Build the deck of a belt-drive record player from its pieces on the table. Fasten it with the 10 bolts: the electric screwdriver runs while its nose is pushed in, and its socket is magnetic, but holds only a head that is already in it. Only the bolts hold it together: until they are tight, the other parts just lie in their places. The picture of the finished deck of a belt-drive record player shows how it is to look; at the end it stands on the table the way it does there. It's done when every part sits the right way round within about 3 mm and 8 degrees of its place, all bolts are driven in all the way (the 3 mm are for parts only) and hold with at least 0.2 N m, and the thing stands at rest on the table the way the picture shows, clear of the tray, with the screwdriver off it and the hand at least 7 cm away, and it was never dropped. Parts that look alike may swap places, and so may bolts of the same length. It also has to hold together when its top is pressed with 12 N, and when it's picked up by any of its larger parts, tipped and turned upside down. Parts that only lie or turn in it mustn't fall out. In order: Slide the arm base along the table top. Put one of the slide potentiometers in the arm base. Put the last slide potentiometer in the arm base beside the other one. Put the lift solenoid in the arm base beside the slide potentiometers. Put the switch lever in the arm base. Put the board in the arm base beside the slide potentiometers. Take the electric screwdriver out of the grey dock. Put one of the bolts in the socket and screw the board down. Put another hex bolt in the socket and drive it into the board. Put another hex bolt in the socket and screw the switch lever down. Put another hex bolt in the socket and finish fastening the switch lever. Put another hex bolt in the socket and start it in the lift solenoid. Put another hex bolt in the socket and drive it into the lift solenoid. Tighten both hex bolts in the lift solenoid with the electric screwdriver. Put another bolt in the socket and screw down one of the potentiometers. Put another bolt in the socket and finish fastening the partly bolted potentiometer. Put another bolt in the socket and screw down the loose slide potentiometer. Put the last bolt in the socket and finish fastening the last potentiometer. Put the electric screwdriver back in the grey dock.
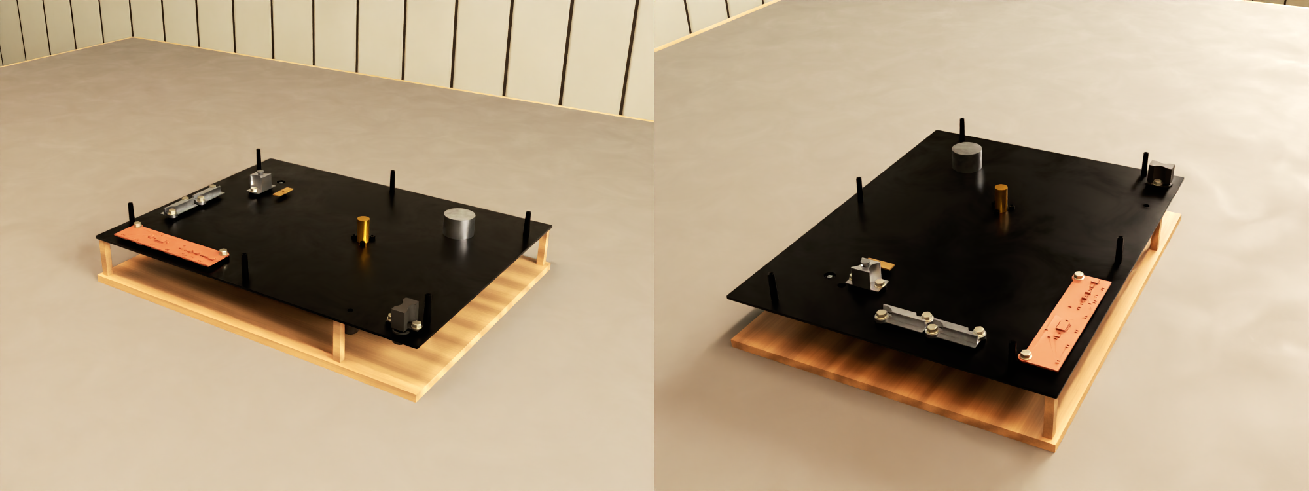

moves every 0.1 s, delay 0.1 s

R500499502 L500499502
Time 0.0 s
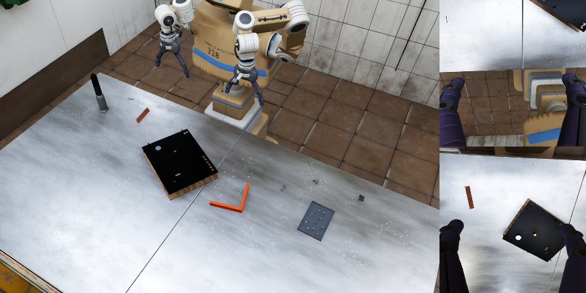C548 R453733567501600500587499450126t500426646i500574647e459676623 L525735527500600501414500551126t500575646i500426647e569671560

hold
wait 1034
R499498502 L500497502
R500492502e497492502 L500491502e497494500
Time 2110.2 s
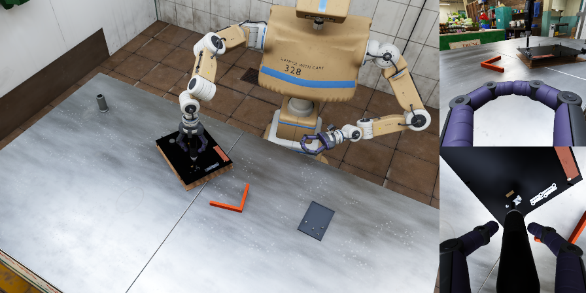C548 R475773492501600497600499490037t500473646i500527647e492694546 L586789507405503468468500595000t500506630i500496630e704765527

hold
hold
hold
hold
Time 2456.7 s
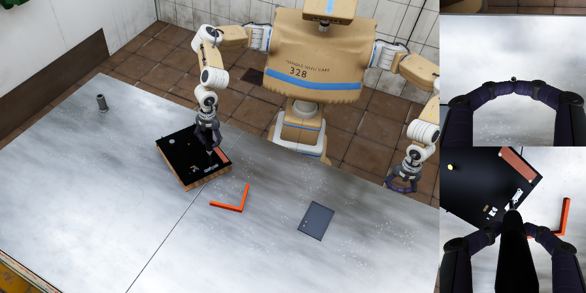C548 R491767495504600496592495461022t500481645i500519646e490688550 L665788452501600500595499469000t500508630i500495631e694701495

L484499509501456501500
L484498508501457500500e489498497
L483498509501459501500
L483497509501461501500e491499498
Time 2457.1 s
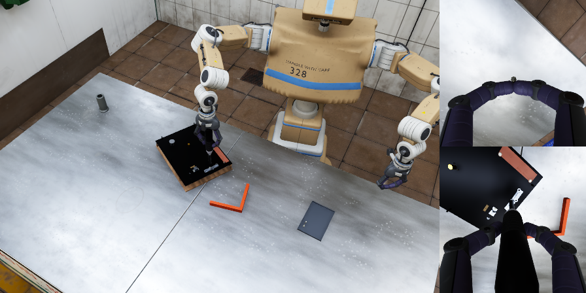C548 R491767495504600496592495461022t500481645i500519646e490688550 L658788455500600501595500530000t500508630i500495631e691701494

L484498509501465502500e491497498
L484497508502469502500
L484497508503472503500
L484498508503476503500
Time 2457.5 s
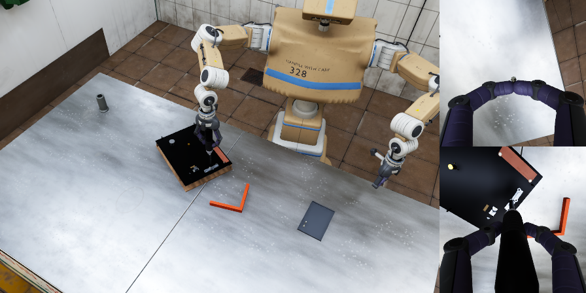C548 R491767495504600496592495461022t500481645i500519646e490688550 L651787459497600503571500571000t500508630i500495631e689700493

L484497508504481504500
L484497508504485505500
L484498508504488506500
L484499508504490507500
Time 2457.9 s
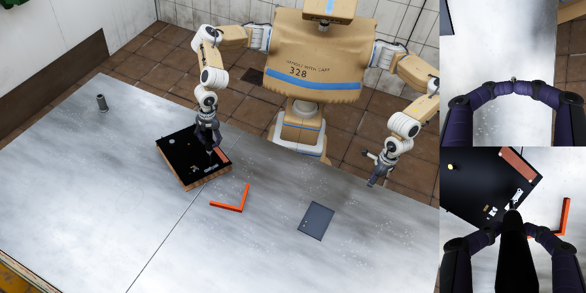C548 R491767495504600496592495461022t500481645i500519646e490688550 L644787462491599507553499585000t500508630i500495631e688702493

L484499507504492507500
R501497501 L484499506503494507500
R502494501 L483498506503494508500
R504492501500499500500 L484498508503493508500
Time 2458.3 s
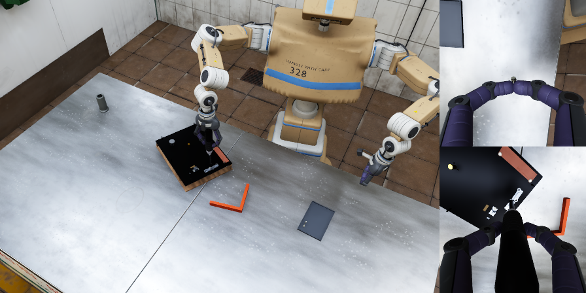C548 R491767495504600496592495461022t500481645i500519646e490688550 L636787465478597511542499591000t500508630i500495631e690706493

R505491501e507493498 L484499509503494508500
R505490502500499500500 L484498509503494508500
R507491501 L485498508503494508500
R510492501500498500500 L485498507502493508500
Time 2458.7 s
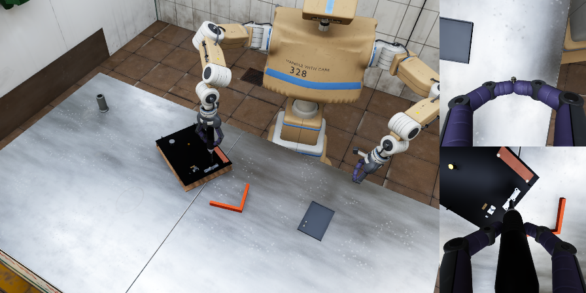C548 R494764495504600496592495462022t500481645i500519646e492685550 L629786468467593513534499594000t500508630i500495631e693709493

R513493501500497500500 L485499507502493508500
R515493502500497500500 L484498507502494508500
R516493502500497500500e508493499 L484499507502494508500
R516492502499497500500 L483500508502494509500
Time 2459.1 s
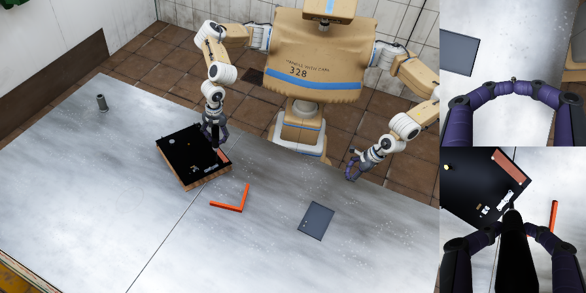C548 R499761494504600496594495466022t500481645i500519646e494682550 L622786471456589512525499597000t500508630i500495631e696714494

R517493502500497500500e509493498 L484499509501494509500
R517494502500496499500 L484499509501494508500
R516494502500496499500 L483499509501494508500
R515493501500497500500 L483499508501493508500
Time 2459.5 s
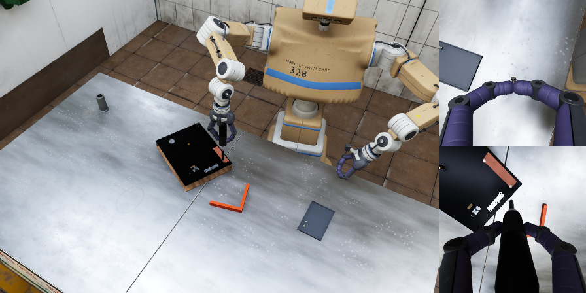C548 R506759495504600496596495471022t500481645i500519646e496680550 L614787474444583509516500599000t500508630i500495631e699719495

R516493500500497500500 L484499508501493508500
R516493501500497500500 L485498508501494509500
R515494501500497500500 L485499508500494509500
R516493501500497500500 L484499508500494509500e504510503
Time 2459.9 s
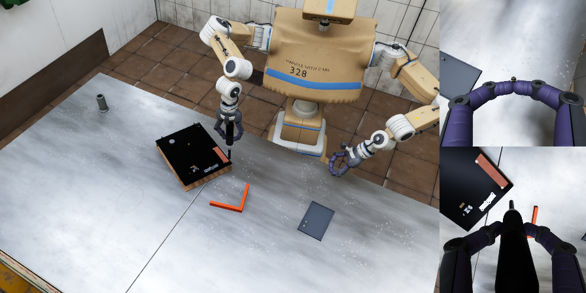C548 R512758494504600496597495475022t500481645i500519646e498679549 L608786477435576505507499600000t500508630i500495631e701723496

R515493501500497500500 L484499508500494508500
R515493502500496500500 L484499509500493508500
R516494502499496500500 L483499509499493508500
R516494502499497500500e511493499 L483499508499494509500
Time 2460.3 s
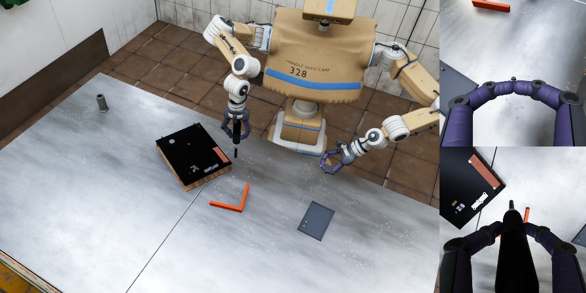C548 R519755494504600496598495481022t500481645i500519646e502677548 L600787480426567498497499600000t500508630i500495631e703729498

R515494502500497499500 L484499508499494509500
R515493502500497499500e513493498 L484499509499493508500
R515494502500497500500 L484499508499493508500
R515495502500496500500 L483499508498494508500
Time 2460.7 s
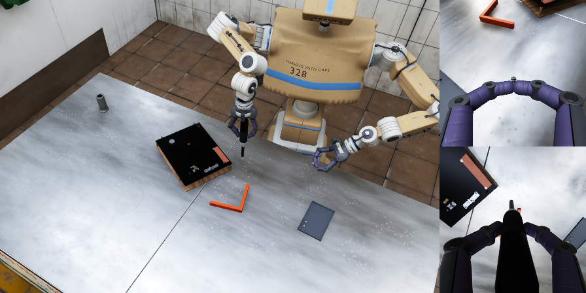C548 R526753494504600496599495485022t500481645i500519646e506674548 L592787483419558490487499599000t500508630i500495631e703736500

R514495502500497500500 L483499508498494508500
R514493502500497500500 L483499508498494508500
R515493502500497500500 L483500508498493509500
R516493501500497500500 L483500509497493509500
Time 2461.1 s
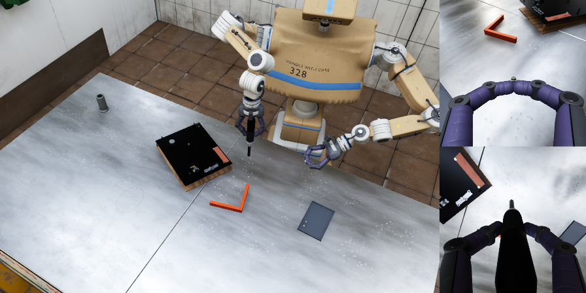C548 R532752494504600497599495490022t500481645i500519646e510673547 L585787486414548481478499598000t500508630i500495631e700744502

R516494501499496500500 L483499509497493508500
R515494501499496500500 L482498509497494508500e487520506
R516494502500497500500 L482498509497494508500
R516494502500497499500 L483498508497493508500
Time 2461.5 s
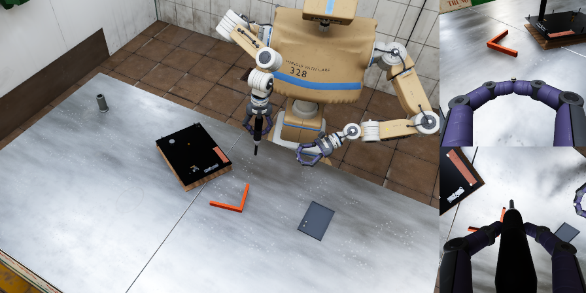C548 R538750494504600497600496495022t500481645i500519646e514671546 L577786489411537472469500595000t500508630i500495631e696753505

R516494503500497499500 L482500508497493508500
R515493502500497500500 L481500508497493508500
R515493501500497500500 L481500509496493507500
R516494501500497500500 L483500509496493507500
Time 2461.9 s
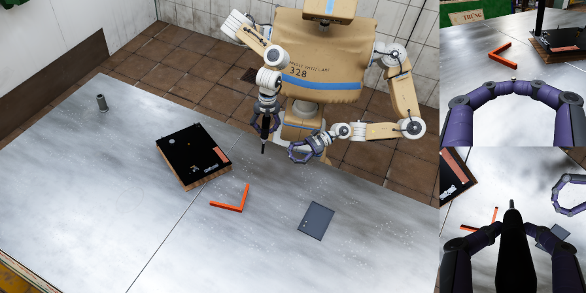C548 R545748494505600497600495500022t500481645i500519646e518671545 L569786492411526462460500592000t500508630i500495631e688765511

R514496503500498500500 L483500509496494508500
R511498505499498500500 L484499508496494508500
R510500506 L483498508496493507500e473519518
R509500506 L482498508495493507500
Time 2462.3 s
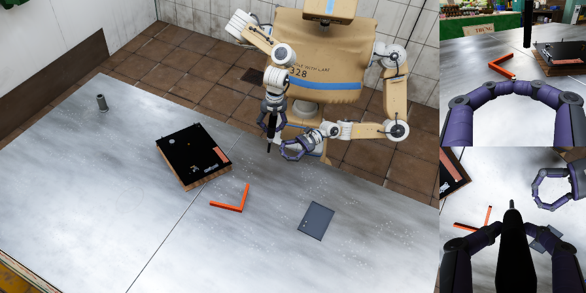C548 R550748495505600496600495503022t500481645i500519646e521670544 L562786495413514453452500588000t500508630i500495631e678774519

R508500505 L483498509495493506500
R508501505500499500500 L485497509496494506500
R508501506 L489498507497495505500
R506501506 L493499504498497503500
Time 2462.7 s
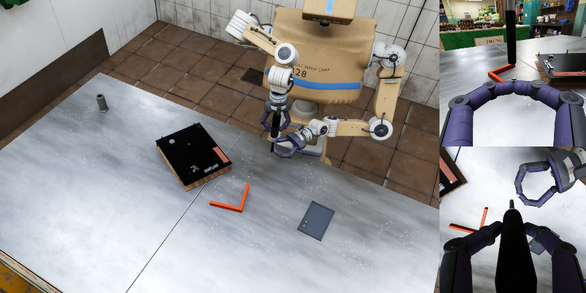C548 R554749497505600496600495503022t500481645i500519646e521671544 L556786498417504445445500583000t500508630i500495631e668780528

R505501505
R505501505
hold
R502499502
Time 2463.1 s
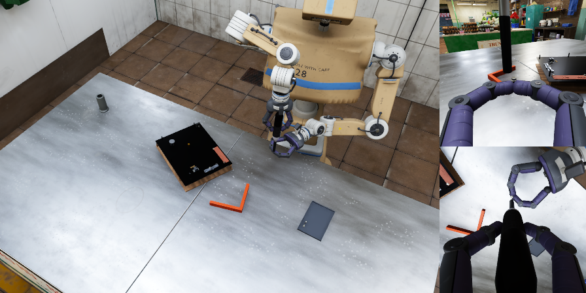C548 R556750498505600496600495503022t500481645i500519646e521671544 L555786498417503444444500583000t500508630i500495631e667780529

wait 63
Li500508494
hold
hold
Lt500496498
hold
hold
hold
hold
hold
hold
hold
hold
hold
hold
hold
hold
hold
hold
hold
hold
hold
hold
hold
hold
hold
hold
hold
hold
hold
hold
hold
hold
hold
hold
hold
hold
hold
hold
hold
hold
hold
hold
hold
hold
hold
hold
hold
hold
hold
hold
hold
hold
hold
hold
hold
hold
hold
hold
hold
hold
hold
hold
hold
R500497503500501500500
R499497506500504500500
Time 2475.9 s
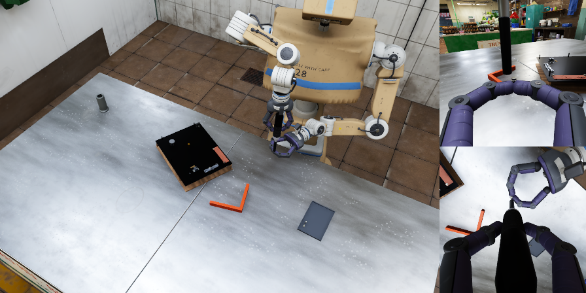C548 R556750498505600497600495503022t500481645i500519646e521671544 L555786498417503444444500583000t500508630i500495631e667780529

R499498507500505500500
R500499506500504500500
R500500504 L500498501
hold
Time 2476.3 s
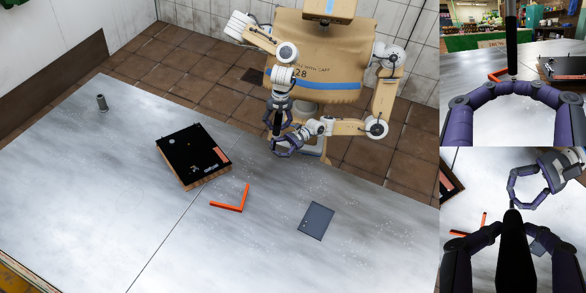C548 R555750500505600496600495498022t500481645i500519646e519671544 L555786498417503444444500583000t500508630i500495631e667780529

hold
hold
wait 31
R501499500
hold
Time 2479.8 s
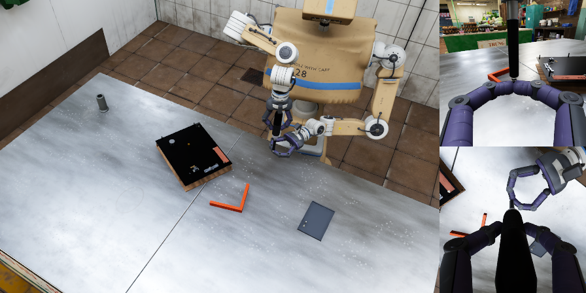C548 R555750500505600496600495497022t500481645i500519646e519671544 L555786498417503444444500583000t500508630i500495631e667780529

R501500501
hold
R500500502
hold
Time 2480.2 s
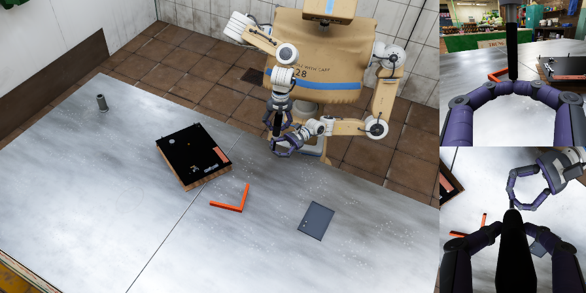C548 R555751500505600496600495497022t500481645i500519646e519672544 L555786498417503444444500583000t500508630i500495631e667780529

R500498501
hold
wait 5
R501498502500498500500
R501498502500495500500
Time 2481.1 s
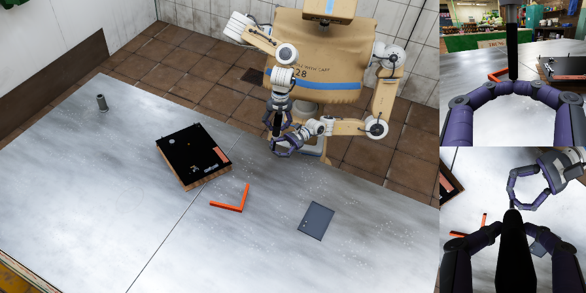C548 R555751500505600497600495498022t500481645i500519646e519672544 L555786498417503444444500583000t500508630i500495631e667780529

R500498501500493500500e503496502
R499499501500493500500
R500499501500499500500
R500499501500505500500e502499500
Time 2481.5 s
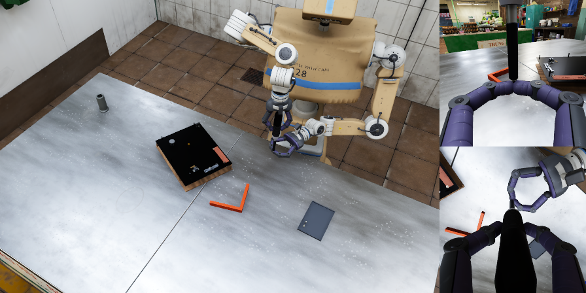C548 R555751500505600497600495506022t500481645i500519646e520671544 L555786498417503444444500583000t500508630i500495631e667780529

R501499501500509500500
R501499501500509500500
R500499501500509500500
R500499501500509500500
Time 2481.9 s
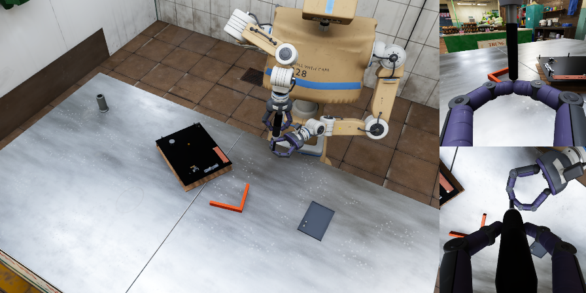C548 R555751500505600497600495494022t500481645i500519646e520671544 L555786498417503444444500583000t500508630i500495631e667780529

R501498501499504500500
R501498501499498500500
R501498501500494500500
R500499501500493500500
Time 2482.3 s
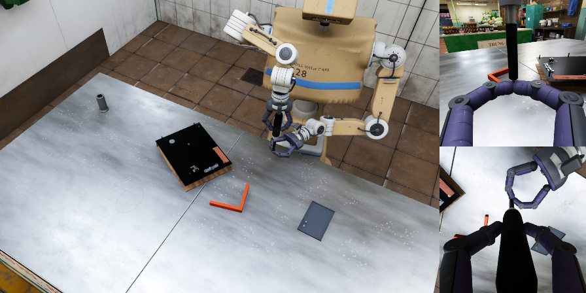C548 R555751499505600496600495491022t500481645i500519646e520671544 L555786498417503444444500583000t500508630i500495631e667780529

R500499501500495500500
hold
hold
hold
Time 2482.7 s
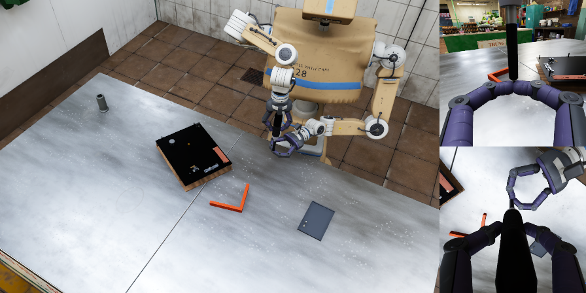C548 R555751499505600497600495497022t500481645i500519646e520670544 L555786498417503444444500583000t500508630i500495631e667780529

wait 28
R500499502500503500500
R500498502500507500500
R501498501500509500500
R501499501500510500500t500529485
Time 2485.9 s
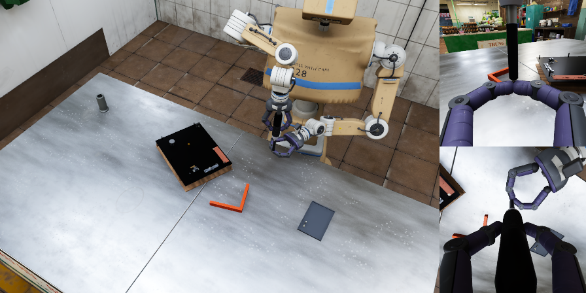C548 R555751500505600496599495489022t500481645i500519646e520671544 L555786498417503444444500583000t500508630i500495631e667780529

R501499501500510500500
R500498501500509500500
R500498501500502500500
R501498501500494500500
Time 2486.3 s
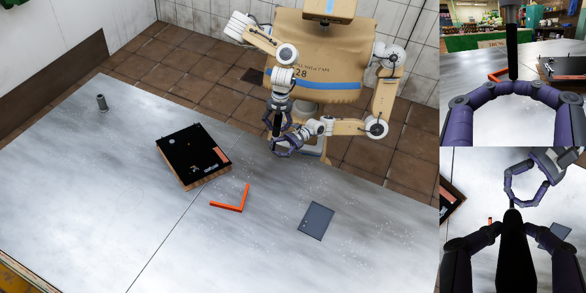C548 R555751499504600496598495479022t500481645i500519646e520671544 L555786498417503444444500583000t500508630i500495631e667780529

R501498501500490500500
R500498501500490500500
R500498501499490500500
R500498501499490500500
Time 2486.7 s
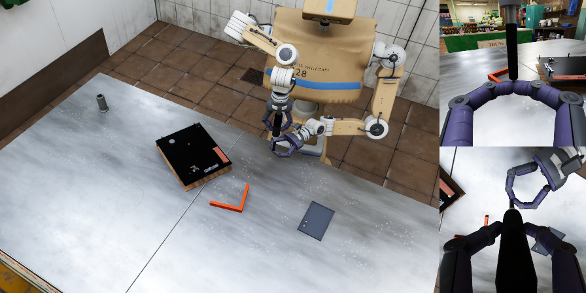C548 R555751499505600496600495493022t500481645i500519646e520671544 L555786498417503444444500583000t500508630i500495631e667780529

R500498502500490500500
R500499502500490500500
R501499501500490500500
R500499501500489500500
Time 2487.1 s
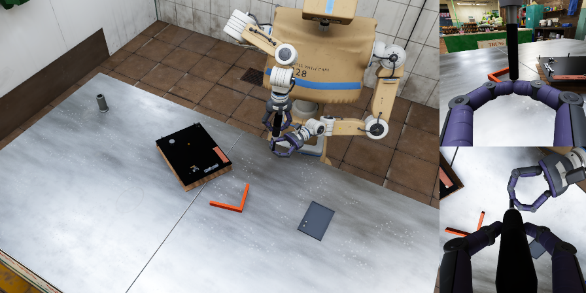C548 R555751499505600497600495508022t500481645i500519646e520671544 L555786498417503444444500583000t500508630i500495631e667780529

R500498502500490500500
R500498502500491500500e503497502
R501498502500494500500
hold
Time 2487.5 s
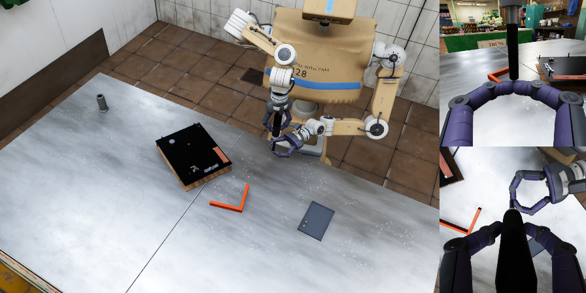C548 R555751500506600498598495521022t500481645i500519646e520670545 L555786498417503444444500583000t500508630i500495631e667780529

hold
R500499501
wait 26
R501498501499498500500
R501498501499495500500
R501498501500492500500
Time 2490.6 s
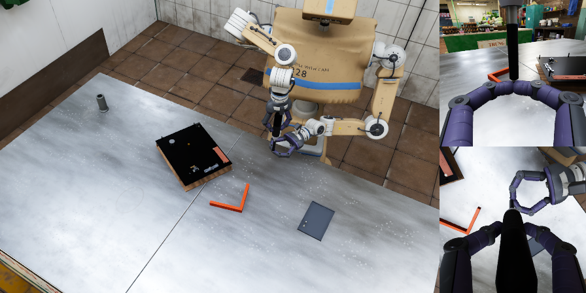C548 R555751500506600498597495523022t500481645i500519646e520669545 L555786498417503444444500583000t500508630i500495631e667780529

R500499501500490500500
R500499501500489500500
R500498501500489500500
R501498501500490500500
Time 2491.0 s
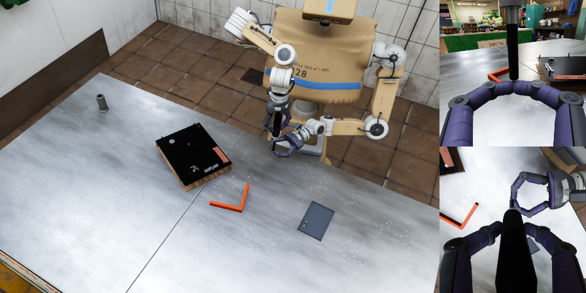C548 R555751499506600499593495537022t500481645i500519646e521669546 L555786498417503444444500583000t500508630i500495631e667780529

R501498501500490500500
R500498501500490500500
R500498501500490500500
R501498501500491500500
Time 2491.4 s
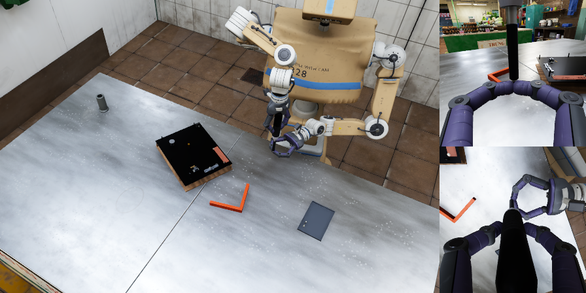C548 R554751499506600500586495550022t500481645i500519646e521669546 L555786498417503444444500583000t500508630i500495631e667780529

R501498501499494500500
hold
hold
hold
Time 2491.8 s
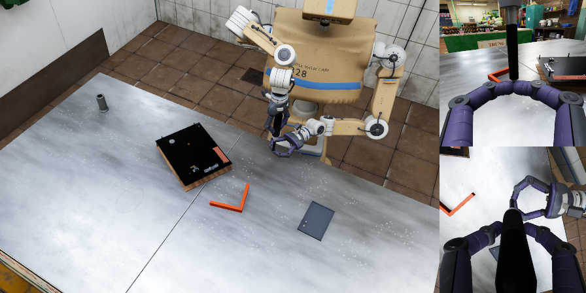C548 R554751499506600500582495557022t500481645i500519646e521668546 L555786498417503444444500583000t500508630i500495631e667780529

hold
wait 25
R500498502500503500500
R501498502500507500500
R501498502500510500500
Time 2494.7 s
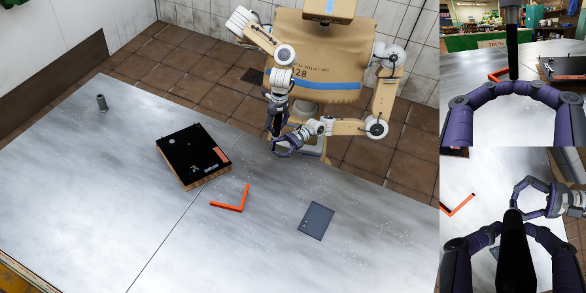C548 R554751499506600500584495554022t500481645i500519646e521669546 L555786498417503444444500583000t500508630i500495631e667780529

R501498502500510500500
R500499501500510500500
R500499501500511500500
R500498501500511500500
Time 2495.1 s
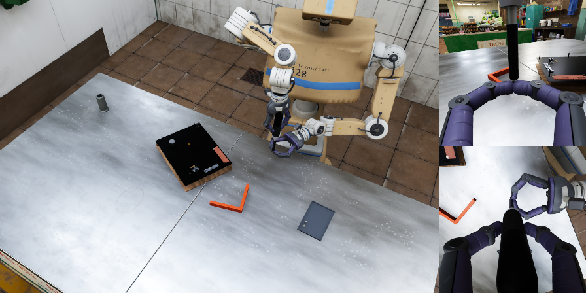C548 R554751499506600499591495541022t500481645i500519646e520669545 L555786498417503444444500583000t500508630i500495631e667780529

R501498502500511500500
R501499502500510500500
R501499502500510500500
R501499502500511500500
